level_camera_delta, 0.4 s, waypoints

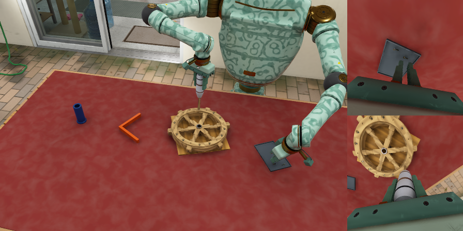R 114 796 1063, 0 100 -1, -73 1 68, 37. L 411 947 756, -14 95 27, -88 1 -48, 12. Base. Camera 985, -1 68 73, 100 1 0

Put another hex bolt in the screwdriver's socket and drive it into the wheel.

R500504500500500500490 L496499497491421490500
